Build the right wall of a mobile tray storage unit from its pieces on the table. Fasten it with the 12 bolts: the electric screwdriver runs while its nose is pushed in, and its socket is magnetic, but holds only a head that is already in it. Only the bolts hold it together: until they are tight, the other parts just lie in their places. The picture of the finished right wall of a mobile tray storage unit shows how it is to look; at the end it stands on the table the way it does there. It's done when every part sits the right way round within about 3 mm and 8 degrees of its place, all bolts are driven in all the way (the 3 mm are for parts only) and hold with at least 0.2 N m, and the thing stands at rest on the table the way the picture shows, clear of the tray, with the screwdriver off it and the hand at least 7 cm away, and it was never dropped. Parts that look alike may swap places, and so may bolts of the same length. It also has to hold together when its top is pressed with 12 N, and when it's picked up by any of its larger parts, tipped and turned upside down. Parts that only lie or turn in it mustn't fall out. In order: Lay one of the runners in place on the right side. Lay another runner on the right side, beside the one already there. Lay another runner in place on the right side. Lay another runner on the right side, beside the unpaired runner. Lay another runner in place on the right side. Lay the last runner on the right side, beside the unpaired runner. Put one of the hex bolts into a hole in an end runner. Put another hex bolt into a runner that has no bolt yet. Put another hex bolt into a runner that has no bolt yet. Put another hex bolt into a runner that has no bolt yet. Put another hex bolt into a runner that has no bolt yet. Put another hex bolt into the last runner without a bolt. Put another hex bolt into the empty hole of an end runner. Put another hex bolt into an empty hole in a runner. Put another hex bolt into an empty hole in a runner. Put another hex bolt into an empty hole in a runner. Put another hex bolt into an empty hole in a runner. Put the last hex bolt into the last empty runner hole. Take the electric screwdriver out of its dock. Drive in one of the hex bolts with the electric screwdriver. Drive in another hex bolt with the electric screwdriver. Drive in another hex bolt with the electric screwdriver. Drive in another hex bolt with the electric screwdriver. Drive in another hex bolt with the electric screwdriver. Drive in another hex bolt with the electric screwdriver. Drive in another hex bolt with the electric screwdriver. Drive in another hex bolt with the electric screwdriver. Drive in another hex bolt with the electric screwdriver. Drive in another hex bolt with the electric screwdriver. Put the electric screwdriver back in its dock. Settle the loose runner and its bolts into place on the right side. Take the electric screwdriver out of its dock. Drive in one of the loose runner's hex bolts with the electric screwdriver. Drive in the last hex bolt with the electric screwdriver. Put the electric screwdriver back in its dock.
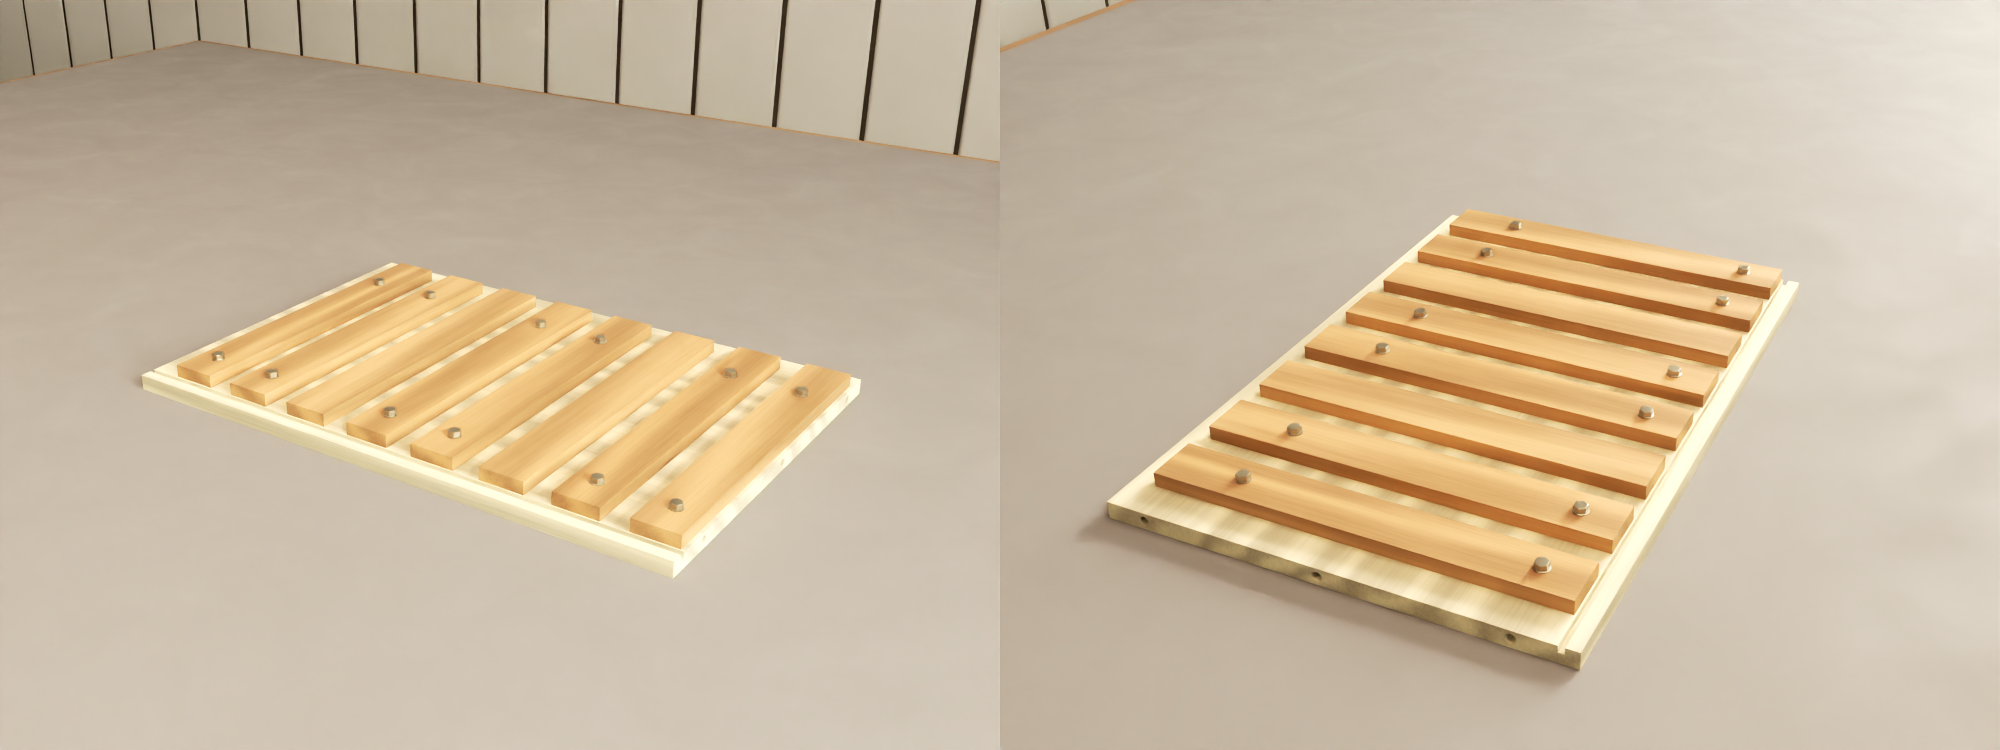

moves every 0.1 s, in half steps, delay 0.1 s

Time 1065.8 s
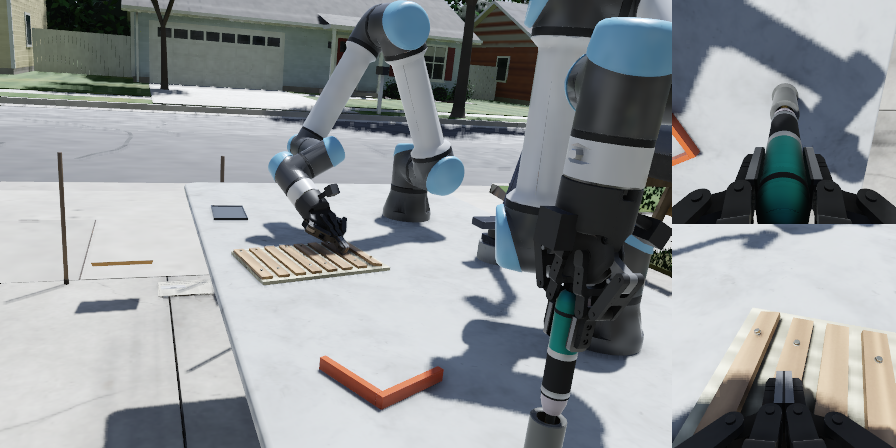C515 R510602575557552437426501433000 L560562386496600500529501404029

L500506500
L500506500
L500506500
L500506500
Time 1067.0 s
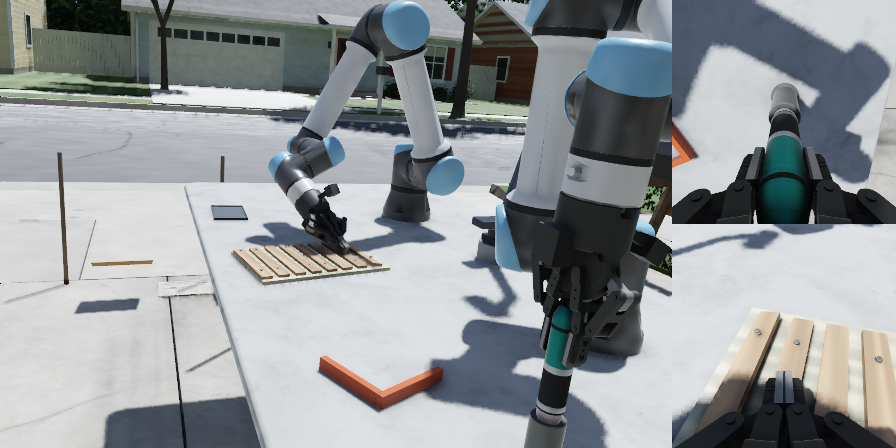C515 R510602575557552437426501433000 L560566385495600500528501404029

hold
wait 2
L500500500500500500531
hold
hold
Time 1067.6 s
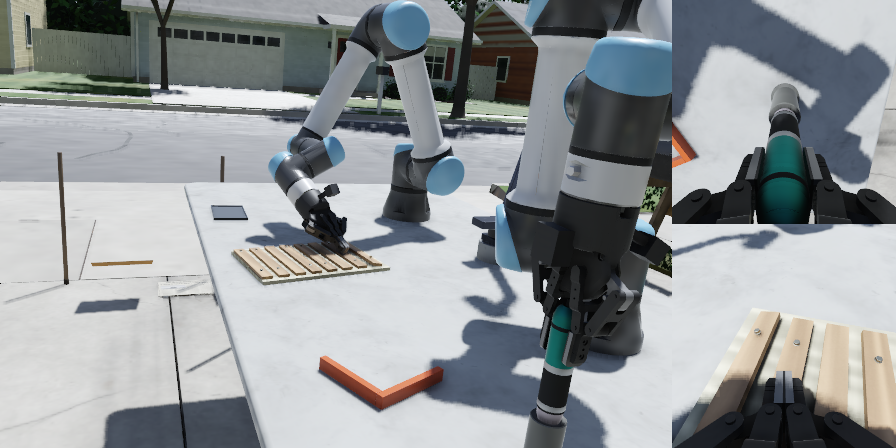C515 R510602575557552437426501433000 L559566385495600500528501404032

R502510501
hold
hold
R502512501 L500500500
L500486500
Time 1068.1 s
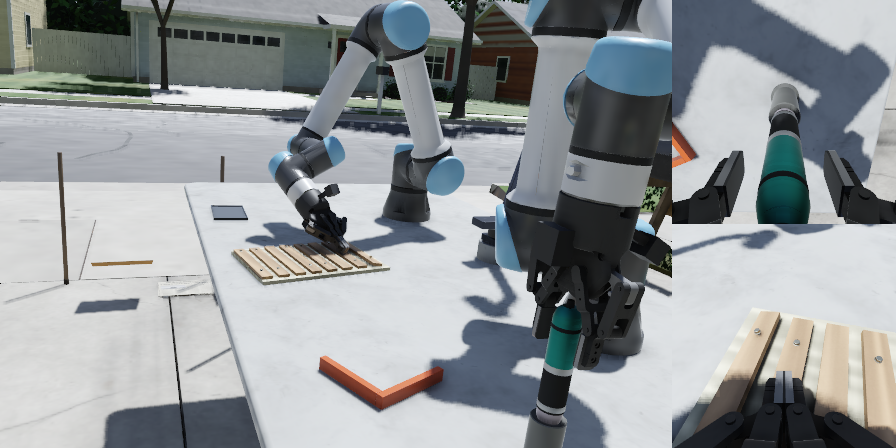C515 R510602575557552437426501433000 L560566385495600500528501404060

L500468500
L500444500
L500428500
L500424500
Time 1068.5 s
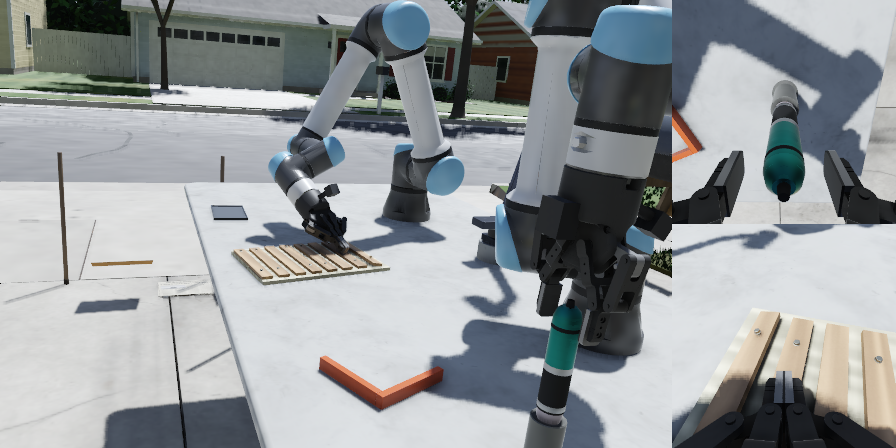C515 R510602575557552437425501433000 L560557386495600499528501404060

L500430500
L500442500
L500454500
L500466500
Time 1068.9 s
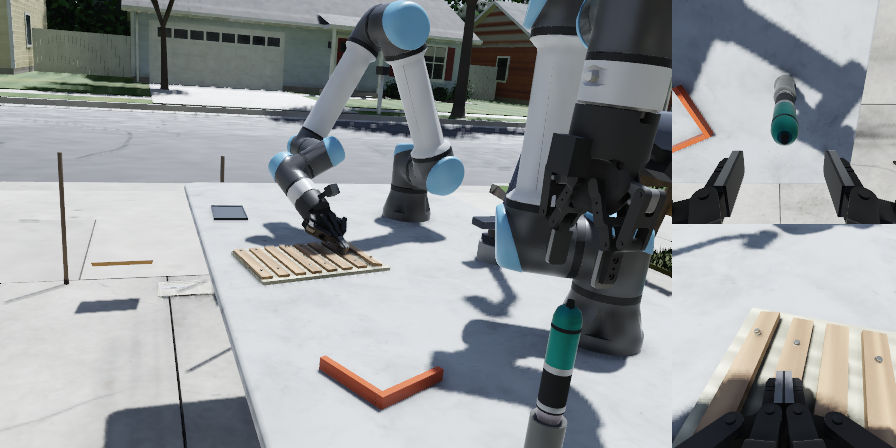C515 R510602575557552437425501433000 L560543386495600499528501404060

L501476498
L501488498
hold
hold
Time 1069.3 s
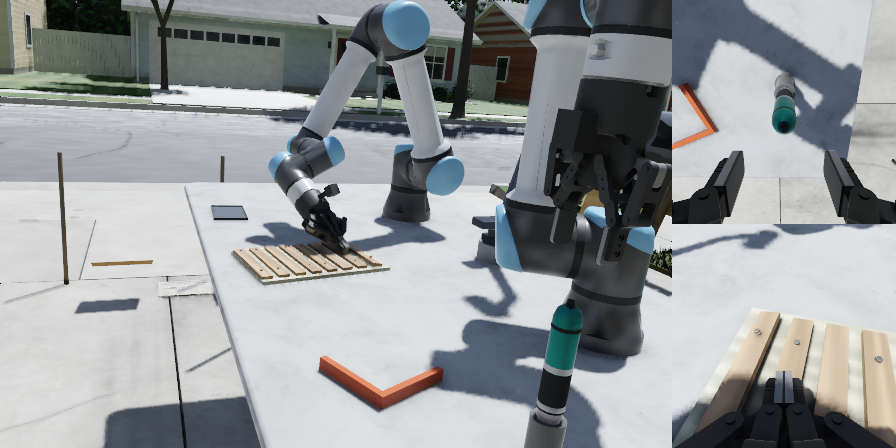C515 R510602575557552437425501433000 L560538385495600500528501404060

hold
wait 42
L499492504
L496476507
R502512501504500501514 L490472526504500499500
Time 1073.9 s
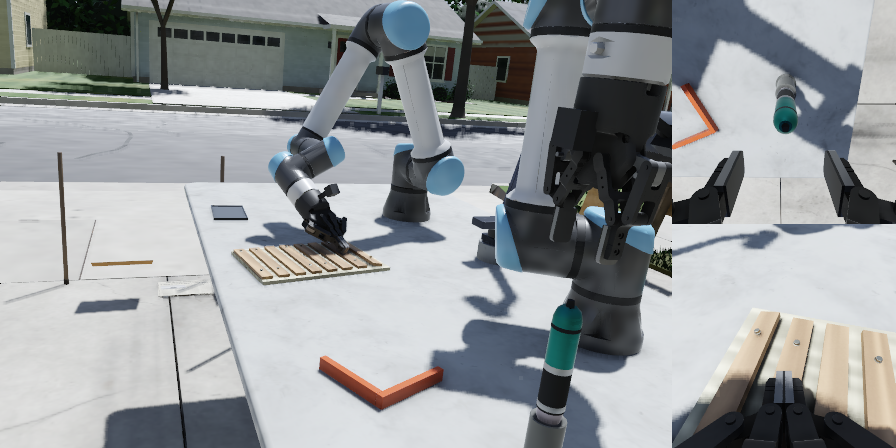C515 R510602575557552437426501433000 L560537386495600500528501404060

L477488560511502497500
R500502500502500501504 L466506586516502497496
R503480499502500501500 L462512597518502497500
R508464496503492509510 L464514600518502495500
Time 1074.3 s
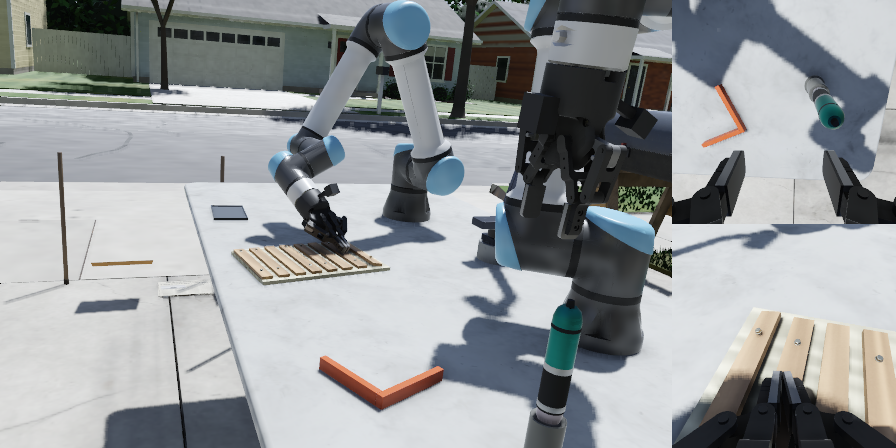C515 R511602575557552437425502433007 L554535400497600508528509404056

R514460496507474525500 L464514600519502493500
R523470495511458539500 L462516599519502493500
R525482493512450546500 L462516599517502493500
R526492492513448550500 L464518600518502491500
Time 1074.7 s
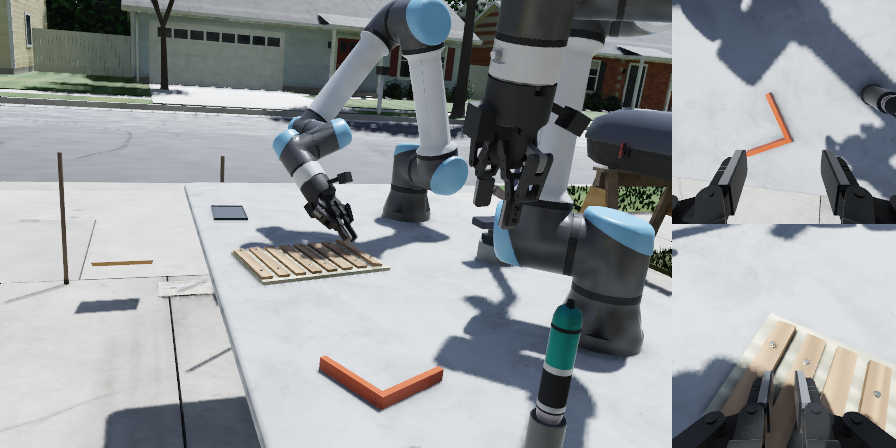C515 R514595574557568453443491418017 L546538422502598521527520406056

R526498492513448550500 L467520596516502488500
R526496490511448552500 L466522598516502488500
R526498492510450554500 L466520598514502488500
R526498490508450555500 L466522600513502485500
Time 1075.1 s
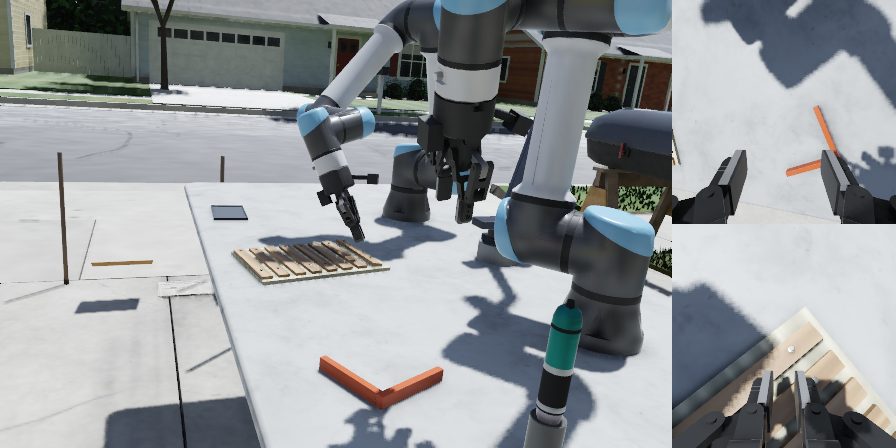C515 R519594572540589479484484403017 L538543443511594531528527408056

R527502488507452557500 L464522600514502483500
R525502487505454556500 L462524597512502483500
R525502489504458554500 L462524597509502484500
R522506490502464547500 L464526598509502484500
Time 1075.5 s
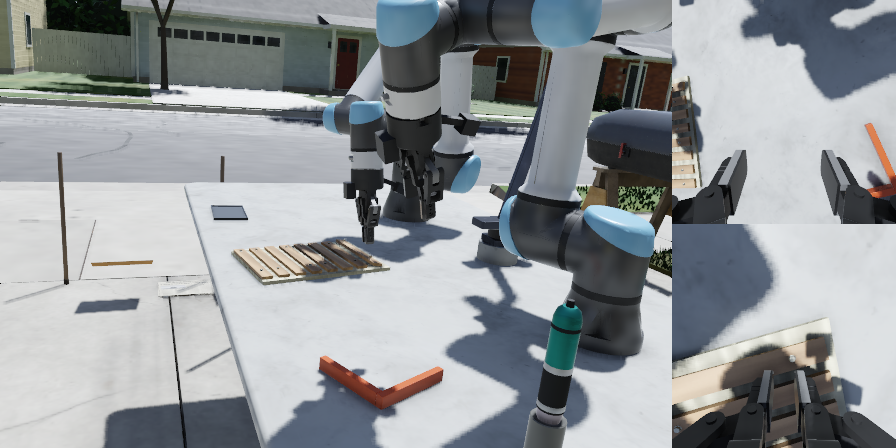C515 R525594570505600492525491404017 L531548465523589538530531410056

R518510491500470540500 L464528600510502482500
R513516494501480530500 L462528597509502480500
R504522495500490515500 L463528595506502481500
R497524497 L465532596504504480500
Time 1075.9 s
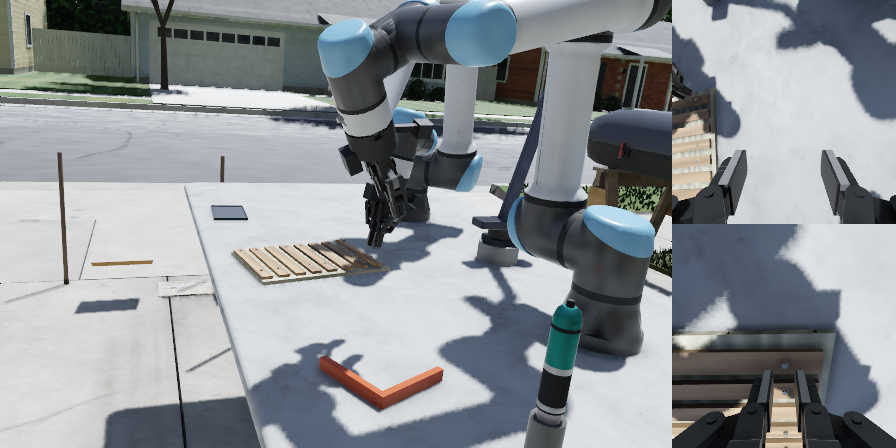C515 R528596568481598491544501410017 L523553486537583542532531411056

R496518499500500500500 L462532597502504480500
R500510500 L464532593500502479500
L466532594501502477500
L466532592499504479500
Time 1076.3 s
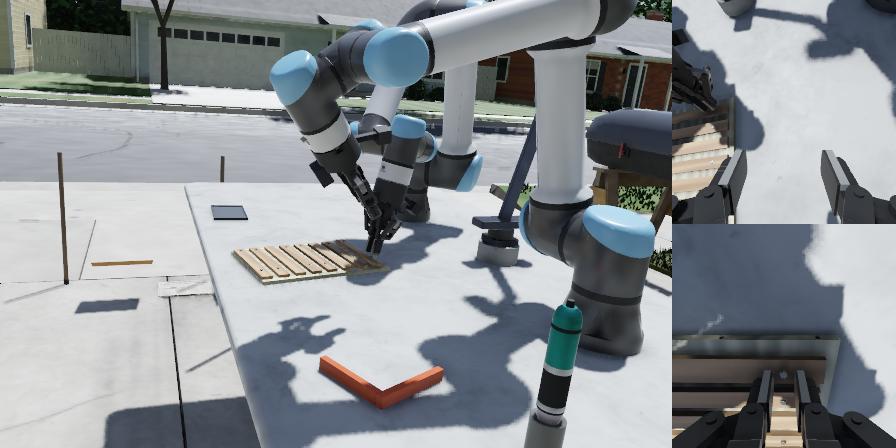C515 R527599567481598491545501411017 L515560507551576541534525410056

L466534592497504478500
L466536594497504478500
L466536594495504477500
L466536592492504479500
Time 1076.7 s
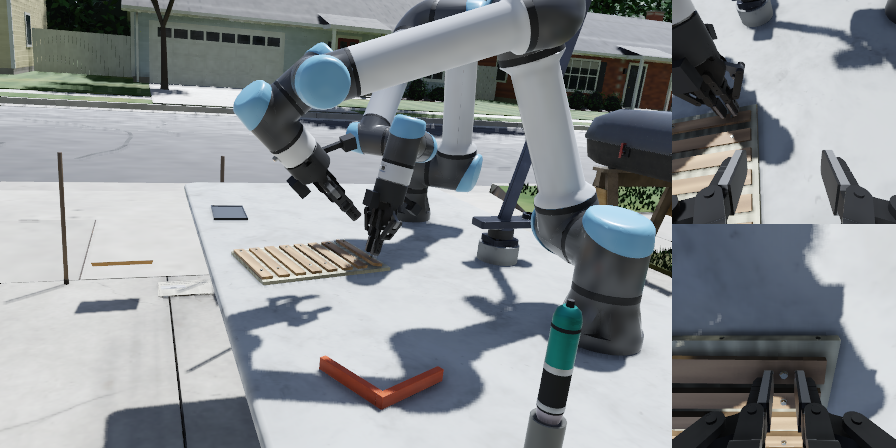C515 R527599567481598491545501411017 L508567527565567536534516408056

L467538590492504479500
L468538586492506479500
L471534577491506482500
L475530563492504485500
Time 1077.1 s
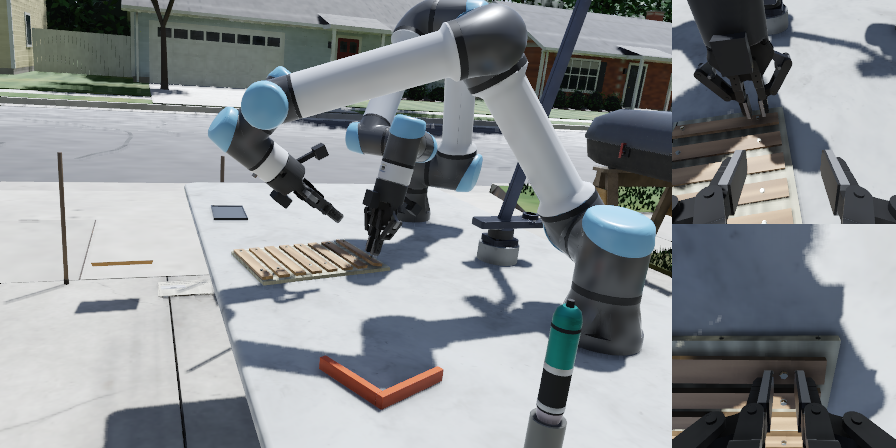C515 R527599567481598491545501411017 L501575546576559528532504405056

L480524555494502487500
L485518541497502491500
L490510526498502493500
L493508515
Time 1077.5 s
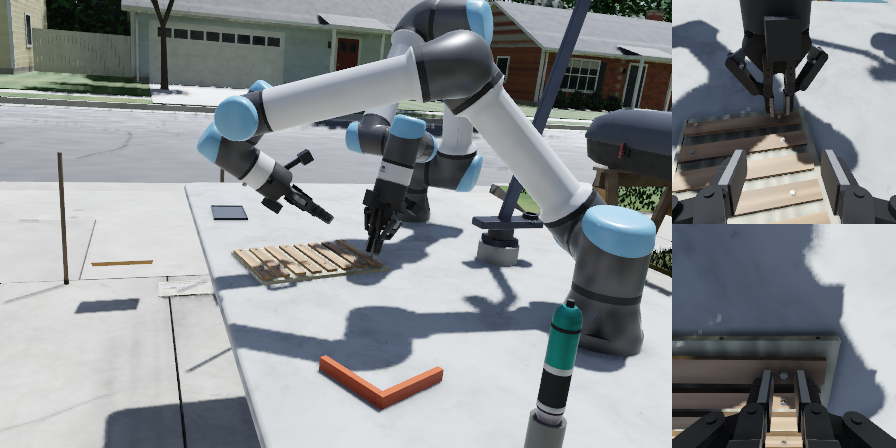C515 R527599567481598491545501411017 L497579557581553523529497404056

hold
hold
hold
L500500500
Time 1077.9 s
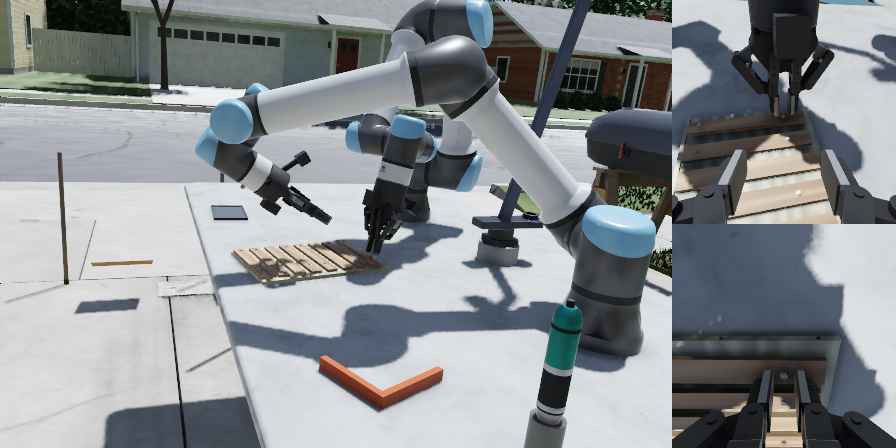C515 R527599567481598491545501411017 L496580558582553523529497404056

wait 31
R498500499500498500496
R498504499502492501500
R500506500504486501500
R500506500503484503500
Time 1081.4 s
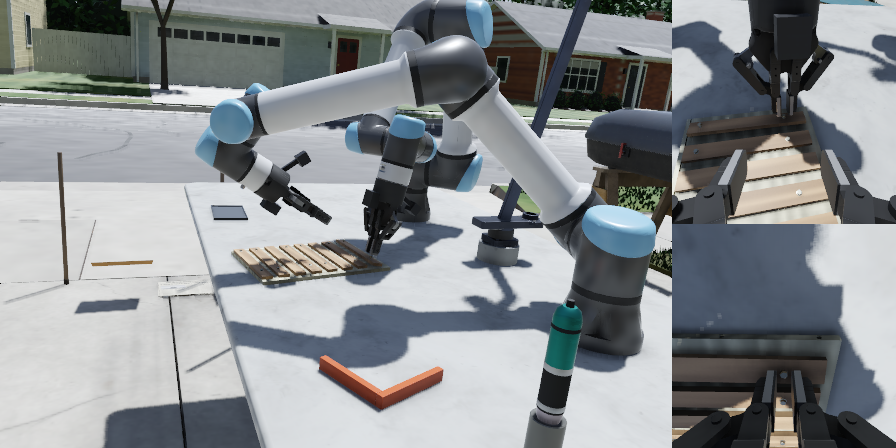C515 R527600567481598491547501412013 L496580559582553523529497404056

R498504499503484503500
R498506499504486501500
R500504500502488501500
R500504500502490501500
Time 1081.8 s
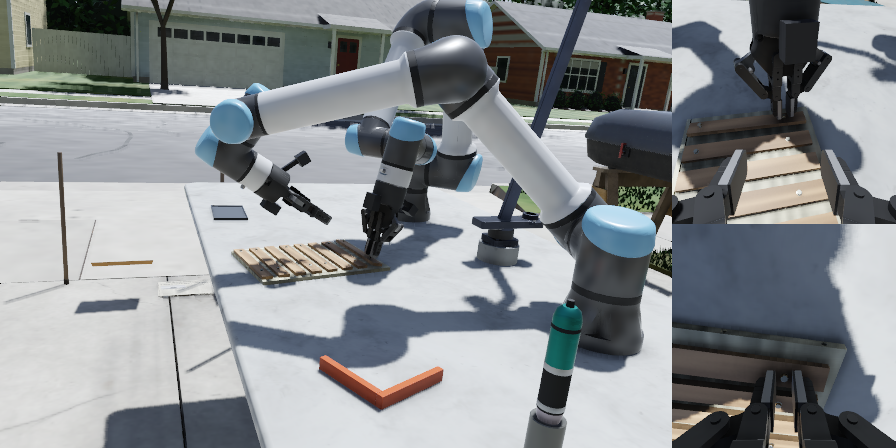C515 R527601567480598491557504418013 L496580559582553523529497404056

R500502500502492501500
R500502500502492501500
R500502500500494500500
hold
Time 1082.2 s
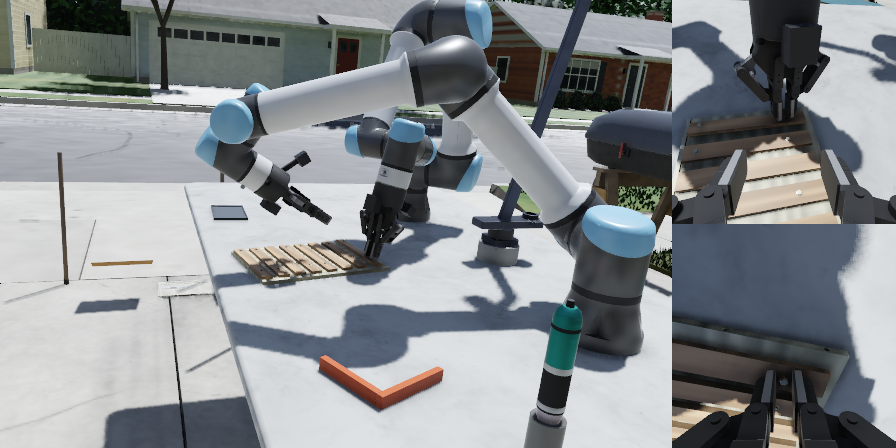C515 R527602567481598491562505422013 L496580559582553523529497404056

hold
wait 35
R500500500500500500494
hold
hold
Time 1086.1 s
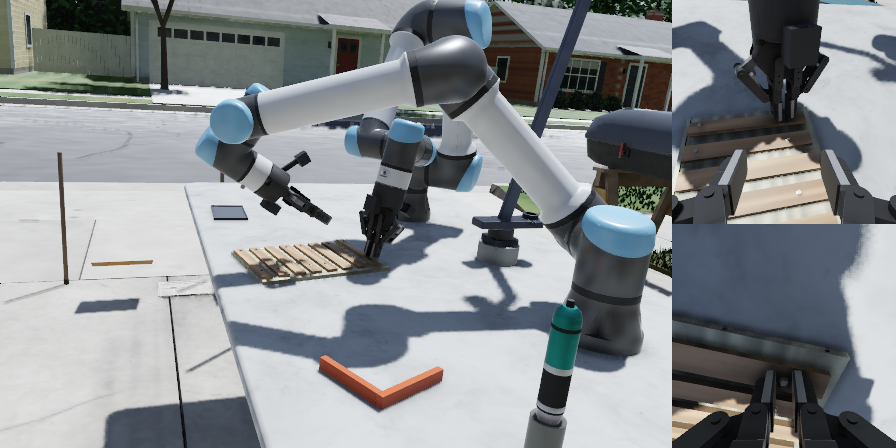C515 R527602567481598491563505423012 L496580559582553523529497404056

hold
hold
R500500500500500500497
hold
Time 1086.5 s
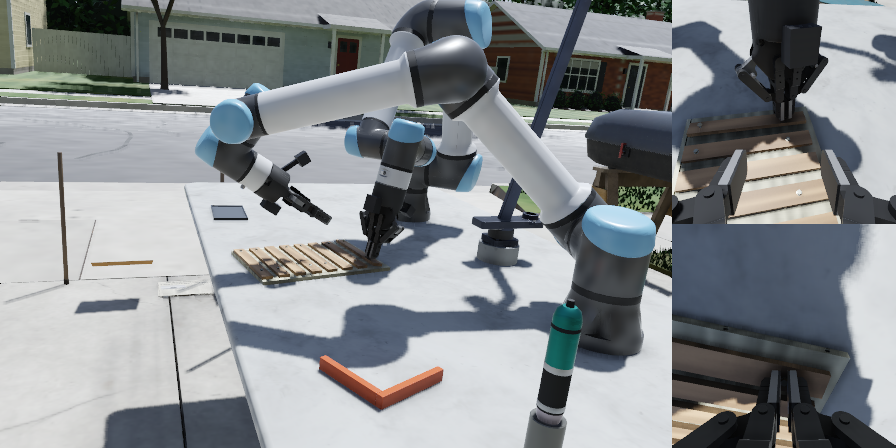C515 R527602567481598491563505423005 L496580559582553523529497404056

hold
hold
hold
hold
hold
hold
hold
R498502499
hold
R498504499
hold
R498506499
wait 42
L509504499500494500500
L524512497502484501500
L538518493503476503500
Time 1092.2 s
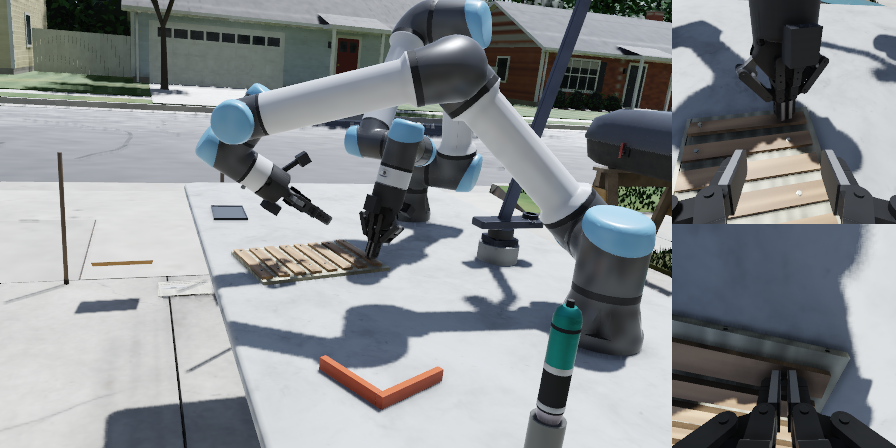C515 R527602567481598491563505423005 L497580558582552525531497405056

L547524492505470504500
L551524493507468504500
L550526495505468504500
L551526499504472506500
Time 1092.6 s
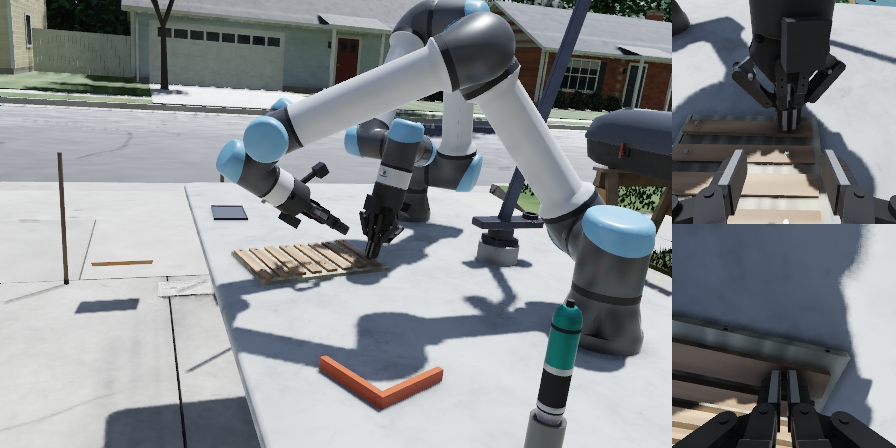C515 R527602567481598491563505423005 L507585557574552542549501413056

L548528507504476506500
L541524515503486503500
L534524519499494502500
L525518519
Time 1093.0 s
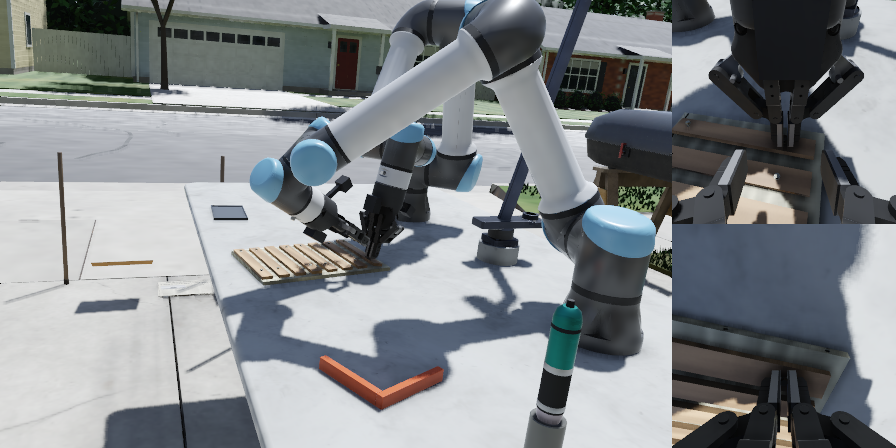C515 R527602567481598491563505423005 L517591559565552556563504423056

L517514514
L510508509500500500500
L506506506
hold
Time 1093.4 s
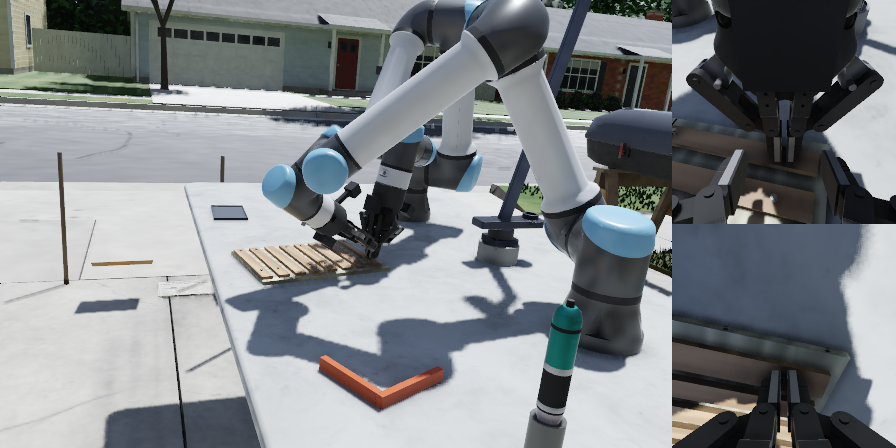C515 R527602567481598491563505423005 L521594562564553556564504423056

hold
L500500500
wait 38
L502500501500500500490
L503502503
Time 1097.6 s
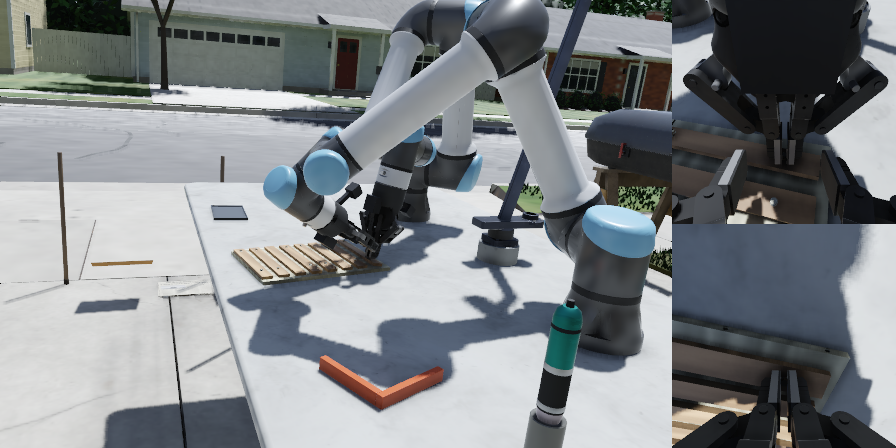C515 R527602567481598491563505423005 L522595562564553556564504423056

L506506506
L508508507
L508506507
L506506506
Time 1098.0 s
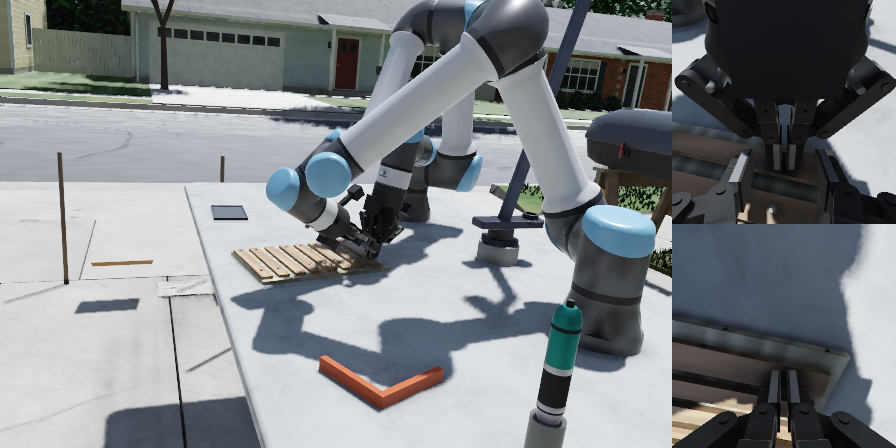C515 R527602567481598491563505423005 L523596564564553556564504423046

L506506506
L508506507
L508506507
L508508507
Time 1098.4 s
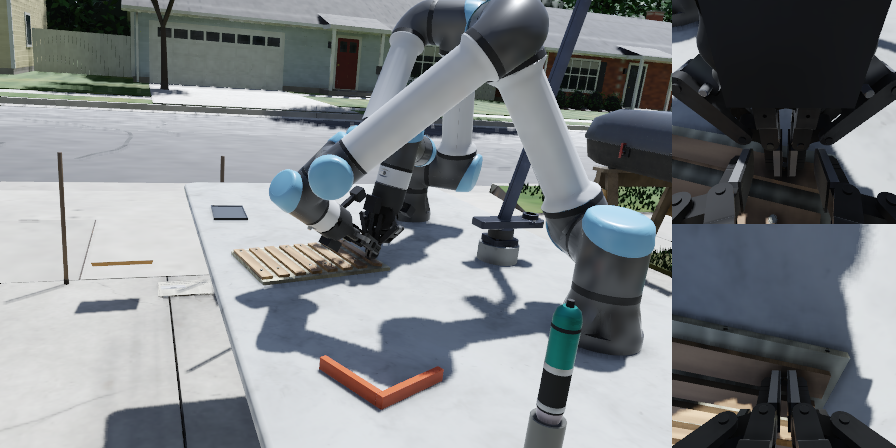C515 R527602567481598491563505423005 L524597565564553556564504423047

R500500500 L500500500
hold
hold
hold
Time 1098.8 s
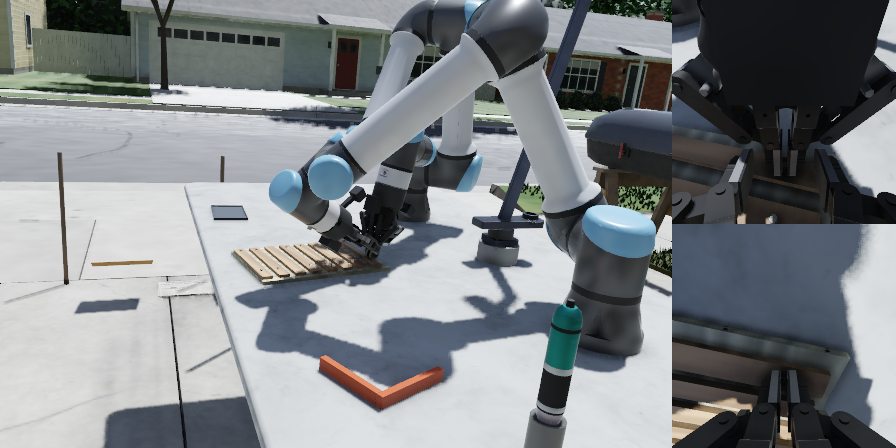C515 R527602567481598491563505423005 L524597565564553556564504423047

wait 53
L502502501
hold
L504502501
hold
hold
hold
hold
hold
hold
hold
hold
hold
hold
hold
hold
hold
L503502503
hold
hold
hold
hold
hold
hold
hold
hold
hold
hold
hold
hold
hold
hold
hold
hold
hold
hold
hold
hold
hold
hold
hold
hold
hold
hold
L503504503
L505504504
hold
L505504504
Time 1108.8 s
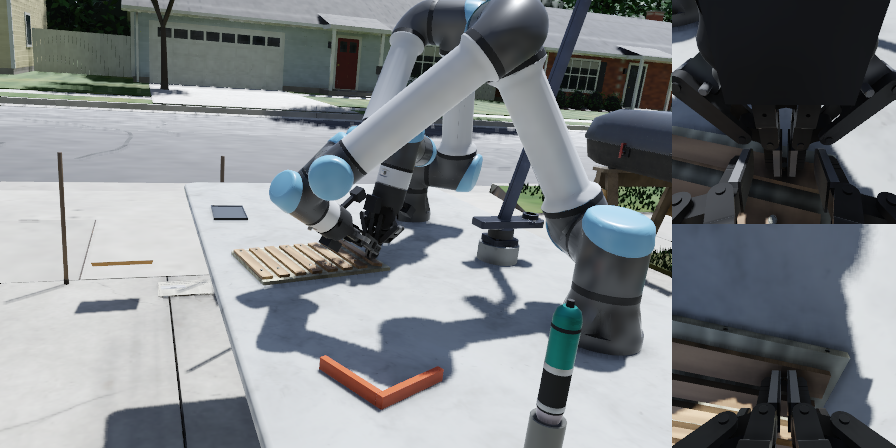C515 R527602567480598491563505423005 L524597565564553556564504423047

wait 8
L507504504
L507506504
hold
L506506506
hold
hold
hold
hold
hold
hold
hold
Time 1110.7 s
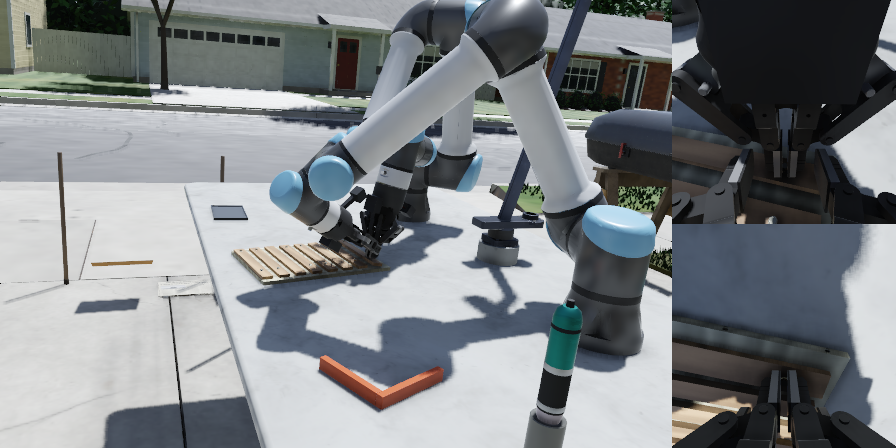C515 R527602567480598490563505423005 L524597565564552556564505423047

hold
L508506507
hold
L508508507
hold
L510508507
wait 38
L505506504
L499500497
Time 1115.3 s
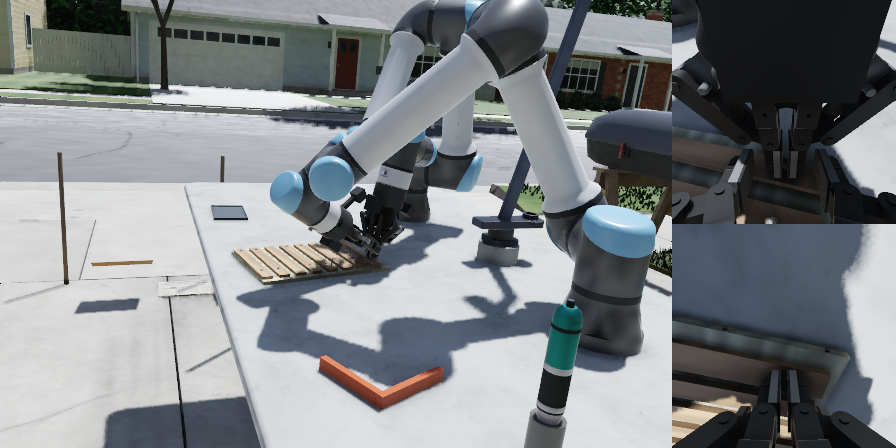C515 R527602567480598490563505423005 L524598565564552556564505423047

L494494494501500498500
L494494494507500492500
L496496494511502487500
L499500497514502483500
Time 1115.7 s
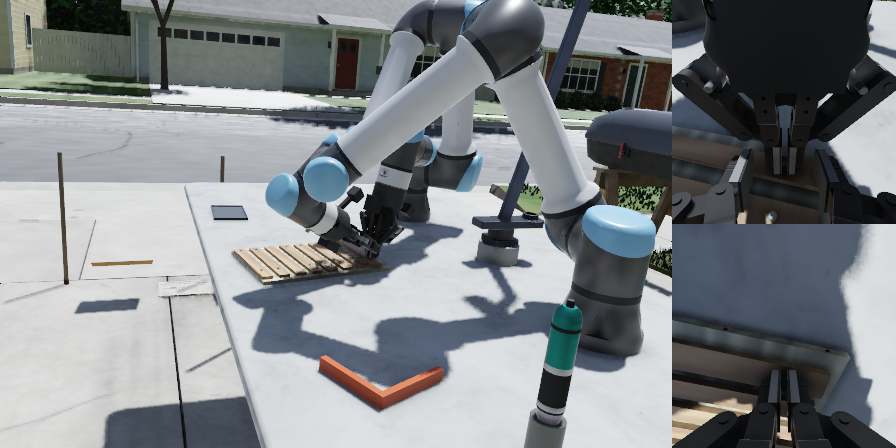C515 R527602567481598491563505423005 L524597564566548558564504423046

L498500499514500483500
L500500500513500485500
L500500500511502487500
L500500500507502490500
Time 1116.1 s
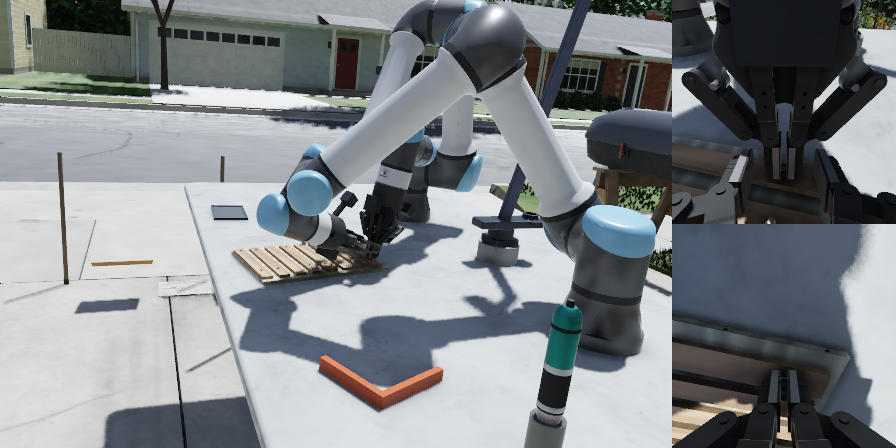C515 R527602567481598491563505423005 L524596564571535561564505423046

hold
L500500500503500499500
hold
hold
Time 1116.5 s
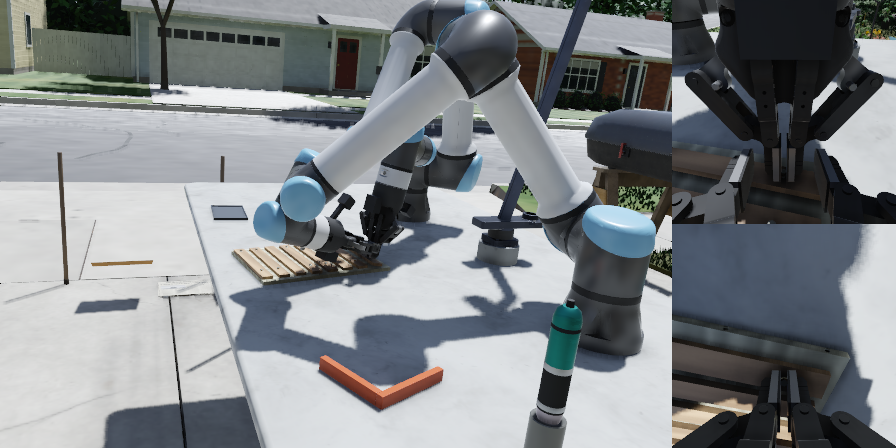C515 R527602567481598491563505423005 L523597564573531562563505423046

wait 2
L502502501
L503502503
L505502504499500497500
L505502504
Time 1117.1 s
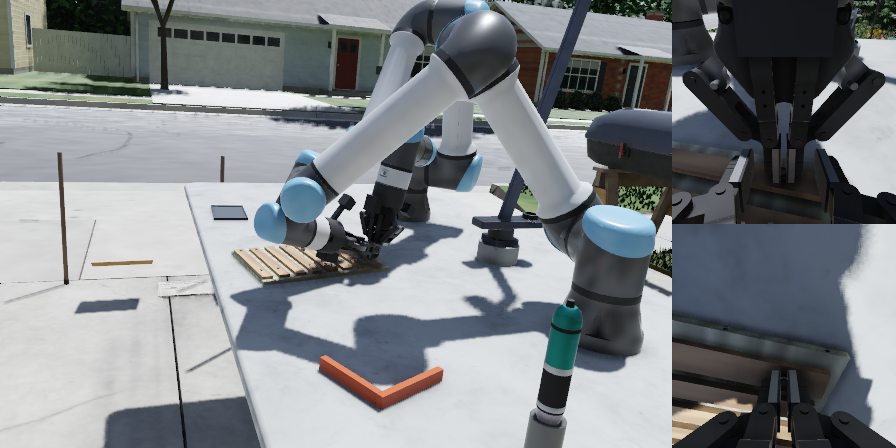C515 R527602567481598491563505423005 L524597564573530561563505423046

L503502503
L501500503
hold
hold
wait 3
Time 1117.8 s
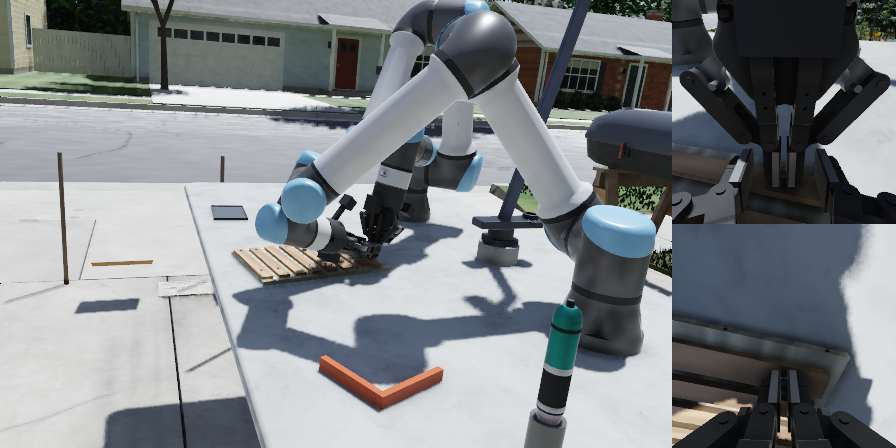C515 R527602567481598491563505423005 L525597565573530561563504423047

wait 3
L502500501
L501500503
L503502503
L505502504
L505502504
L505502504
L506502506
hold
